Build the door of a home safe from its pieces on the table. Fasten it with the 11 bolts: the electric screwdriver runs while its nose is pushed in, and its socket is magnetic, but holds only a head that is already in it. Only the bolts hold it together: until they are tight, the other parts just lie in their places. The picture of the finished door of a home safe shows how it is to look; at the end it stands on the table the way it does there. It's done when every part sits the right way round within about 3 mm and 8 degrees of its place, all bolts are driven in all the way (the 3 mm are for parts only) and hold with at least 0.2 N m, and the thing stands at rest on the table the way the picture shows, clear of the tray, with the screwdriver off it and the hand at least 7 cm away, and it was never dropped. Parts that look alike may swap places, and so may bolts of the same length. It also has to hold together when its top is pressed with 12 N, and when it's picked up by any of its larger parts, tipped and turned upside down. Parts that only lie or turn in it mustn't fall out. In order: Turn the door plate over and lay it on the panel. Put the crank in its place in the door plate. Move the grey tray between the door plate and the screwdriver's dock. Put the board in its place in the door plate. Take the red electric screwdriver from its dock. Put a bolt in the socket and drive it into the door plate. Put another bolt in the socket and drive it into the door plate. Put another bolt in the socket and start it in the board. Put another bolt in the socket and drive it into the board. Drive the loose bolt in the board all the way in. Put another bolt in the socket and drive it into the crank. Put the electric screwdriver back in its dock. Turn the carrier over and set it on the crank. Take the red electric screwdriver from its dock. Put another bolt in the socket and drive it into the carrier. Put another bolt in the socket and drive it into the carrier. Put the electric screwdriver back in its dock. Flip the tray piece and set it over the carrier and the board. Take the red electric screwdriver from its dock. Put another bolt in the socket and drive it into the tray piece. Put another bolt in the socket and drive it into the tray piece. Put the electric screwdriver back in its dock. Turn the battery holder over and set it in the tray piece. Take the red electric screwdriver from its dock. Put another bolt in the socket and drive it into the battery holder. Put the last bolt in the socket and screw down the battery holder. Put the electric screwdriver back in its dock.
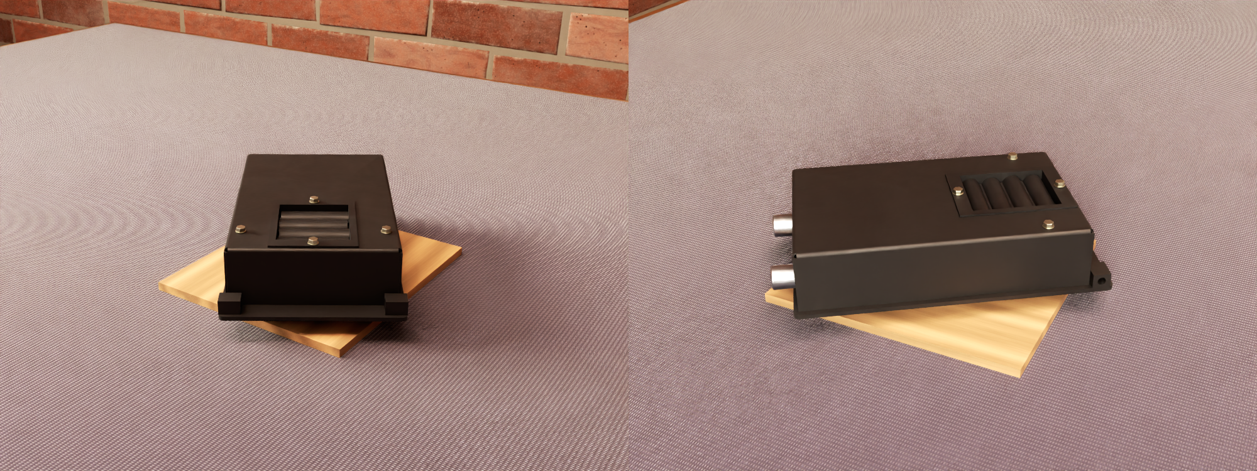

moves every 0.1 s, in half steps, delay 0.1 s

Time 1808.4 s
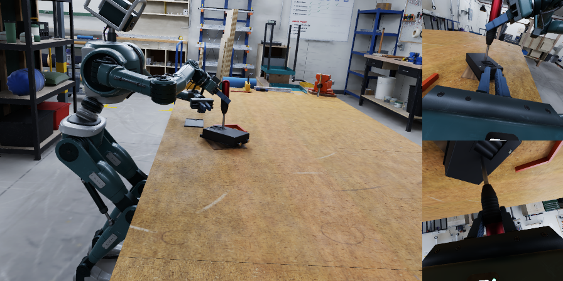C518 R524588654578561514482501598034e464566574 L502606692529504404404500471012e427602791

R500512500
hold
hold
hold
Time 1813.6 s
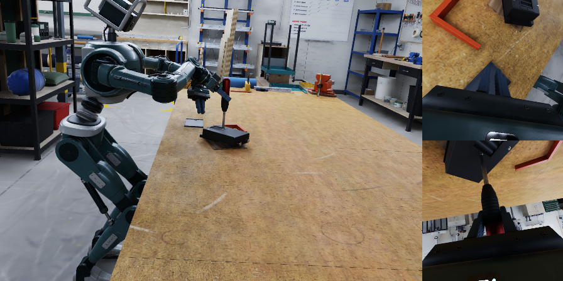C518 R524585654577562514482501598034e464564574 L493620723516586452422481440012e433568802

R490454515 L480530570561476528500
R480446527 L482534560552480523500
R466446544 L486532539536486514500
R458450556 L491528521521492509500
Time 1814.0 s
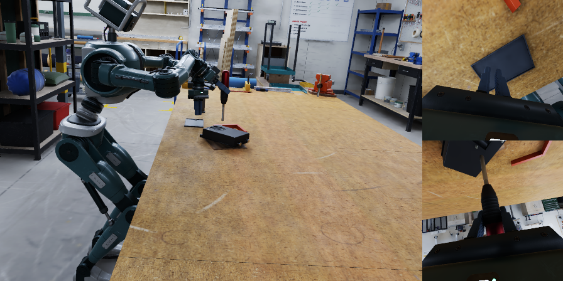C518 R522577657577562514482501598034e466559577 L490625736504599490435495424012e438567799

R454458558 L494522508509496504500
R456466555 L497514501
R467474538 L498506499
R481482521
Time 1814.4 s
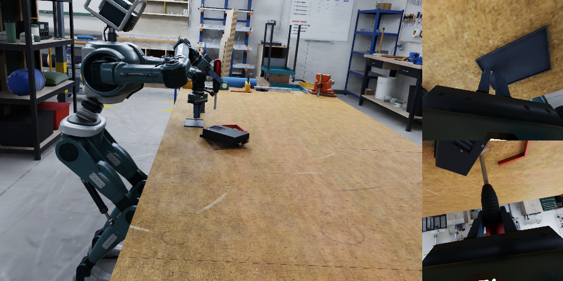C518 R512567671577562514482501598034e472551590 L488630739500600500439500421012e441568797

R492490509
hold
hold
hold
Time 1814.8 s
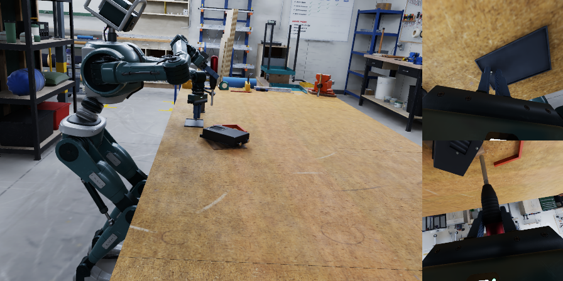C518 R510565672577562514482501598034e473551592 L488630739500600499439500421012e441568797

hold
hold
hold
hold
hold
hold
hold
hold
hold
R500498500
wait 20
L500504500
L500506500
L500508500
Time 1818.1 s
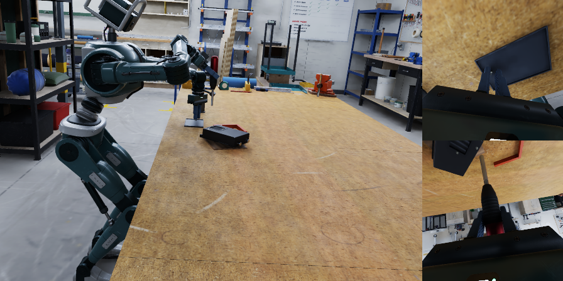C518 R511565672577562514482501598034e473551592 L488631739501600499439500421012e441569797

L500508500
L500508500
L500508500
L500508500
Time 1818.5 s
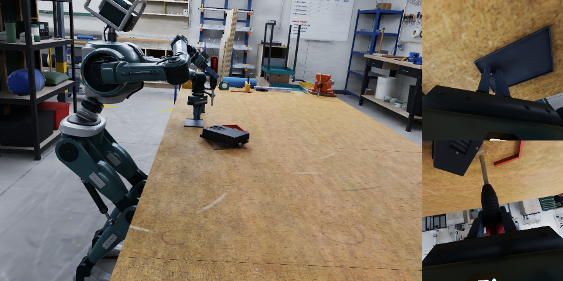C518 R511565672577562514482501598034e473551592 L488632739500600499439500421012e441569797

L499508502
L499508502
L500500500
hold
hold
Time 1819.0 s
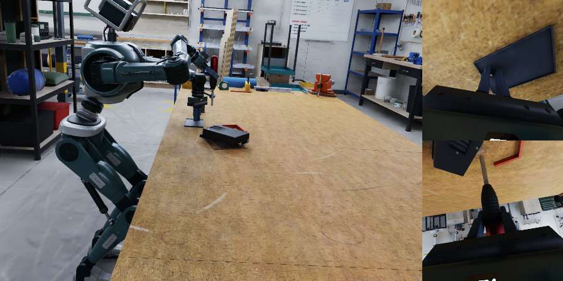C518 R511565672577562514482501598034e473551592 L488633739500600499439500421012e441570797

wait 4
L500500500500500500497
hold
hold
L500500500500500500497
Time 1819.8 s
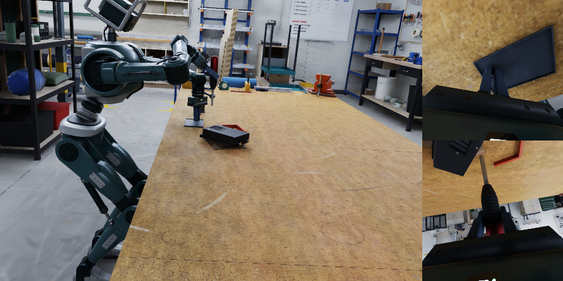C518 R511565672577562514482501598034e473551592 L488633739500600499439500421008e441570797

hold
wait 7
L500498500
L500492500
L501488496
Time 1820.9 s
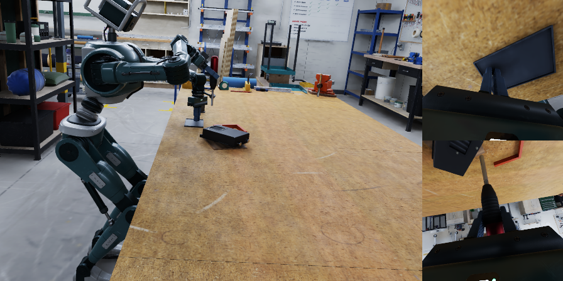C518 R511565672577562514482501598034e473551592 L488633739500600499439500421006e441570797

L502490482
L503496473
L503504478
L499510487
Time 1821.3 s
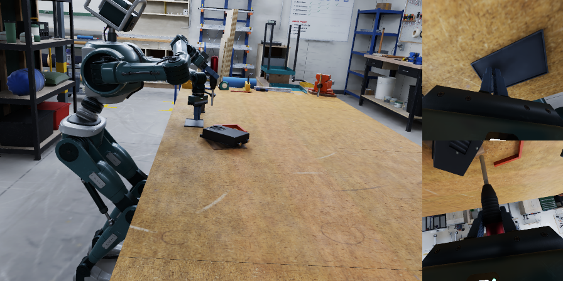C518 R511565672577562514482501598034e473551592 L489631736500600499439500421006e443570795

L499510494
L498508499500500500507
hold
hold
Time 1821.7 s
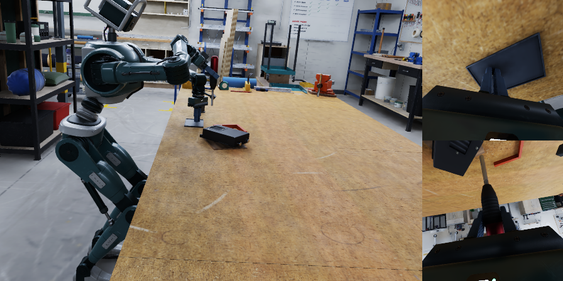C518 R511565672577562514482501598034e473551592 L489633734500600499439500421010e444571794

hold
hold
hold
L502498501
L502494501
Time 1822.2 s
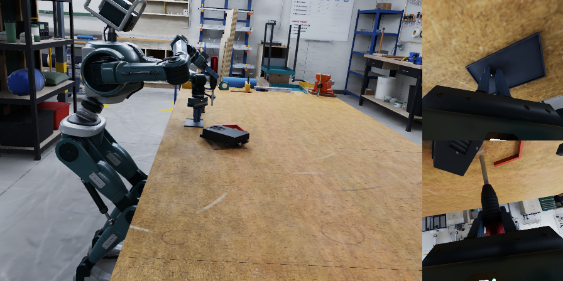C518 R511565672577562514482501598034e473551592 L489633734500600499439500421013e444571794

L500488500
L498484499
L500486500
L500492500
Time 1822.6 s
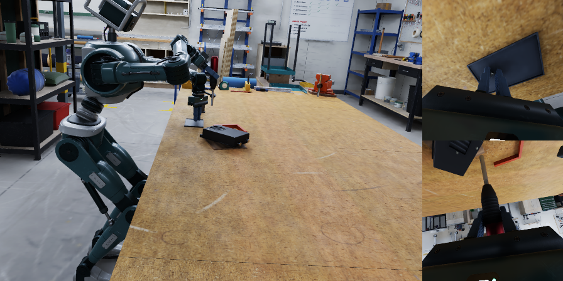C518 R511565672577562514482501598034e473551592 L489631734500600500439500421013e444570795

hold
hold
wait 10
L498498503
L493498507502502501497
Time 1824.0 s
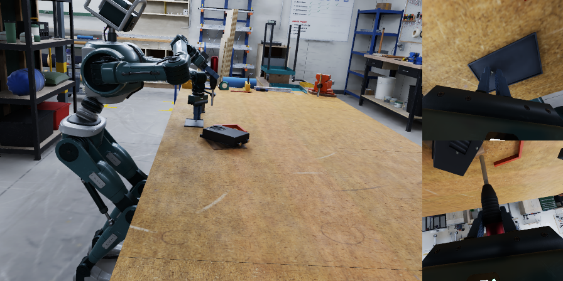C518 R511565672577562514482501598034e473551592 L489630734500600500439500421013e444569795

L485500512503504502500
L484502513502504504500
L487500513502502504500
L489500509
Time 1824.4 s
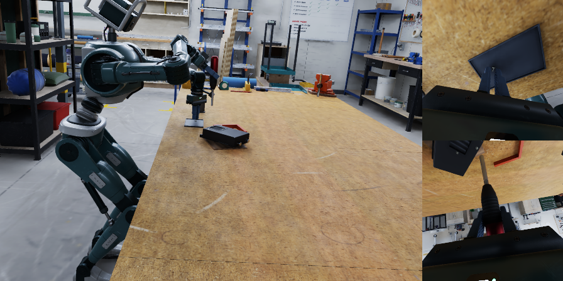C518 R511565672577562514482501598034e473551592 L486630736499600501437500422010e442569796

hold
hold
L500500500500500500503
hold
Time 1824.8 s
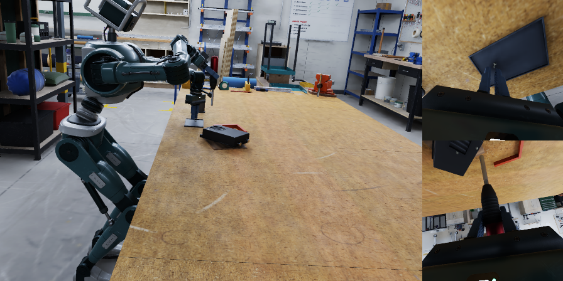C518 R511565672577562514482501598034e473551592 L485630738498600502437500422010e441569797

hold
L500500500500500500497
hold
hold
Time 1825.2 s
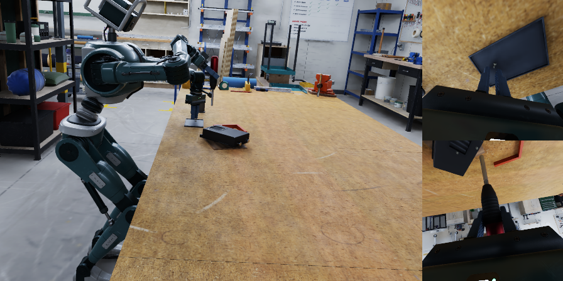C518 R511565672577562514482501598034e473551592 L485630738498600502437500423011e441569797

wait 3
L500500500500500500503
hold
L500500500500500500497
hold
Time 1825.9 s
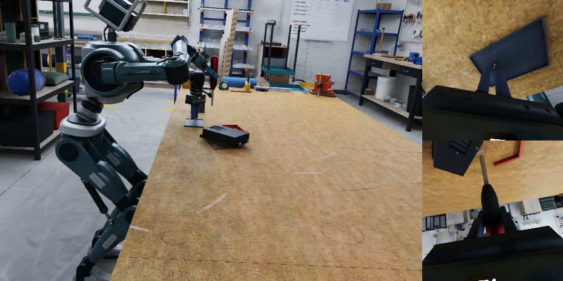C518 R511565672577562514482501598034e473551592 L485630738498600502437500423013e441569797

hold
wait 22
L498500499500502500500
L498506499500504500500
L500510500500504500500
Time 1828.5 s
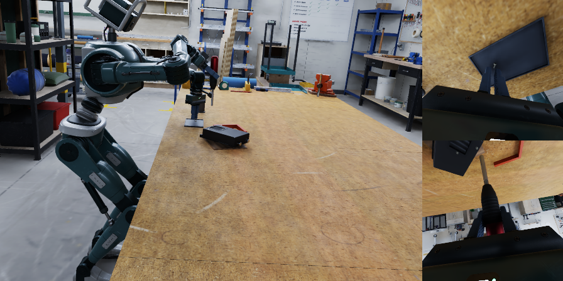C518 R511565672577562514482501598034e473551592 L485630738498600502436500423009e441569797

L500510500500504500500
L500508500
L498508499
L500508500
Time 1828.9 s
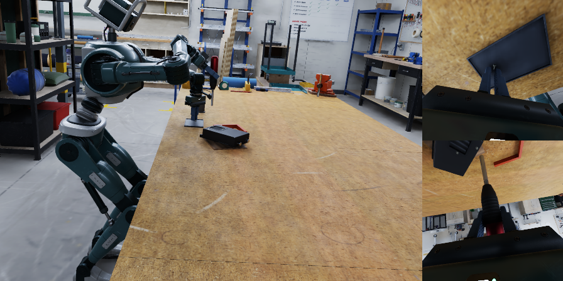C518 R511565672577562514482501598034e473551592 L485633738498600502434500425009e442570796

L500508500
L500506500
L500500500
hold
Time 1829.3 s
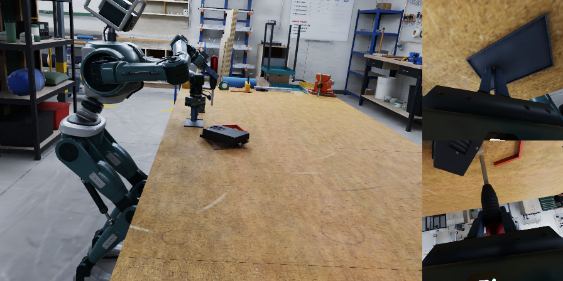C518 R510565672578562514482501598034e473551592 L485633738498600502434500425009e442570796

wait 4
L500500500500500500491
hold
hold
hold
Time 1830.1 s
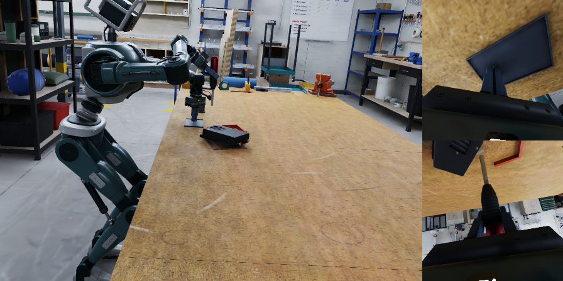C518 R511565672577562514482501598034e473551592 L485633738498600502434500425002e442570796

hold
hold
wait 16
L500496500
L500488500
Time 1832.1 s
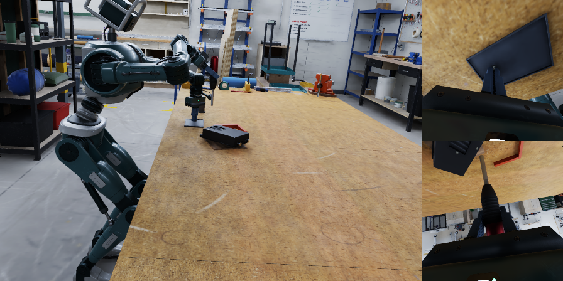C518 R511565672577562514482501598034e473551592 L485633737498600502434500425002e442570796

L503476492492502497500
L508468477480508494500
L515464459467514488500
L520466441454520482500
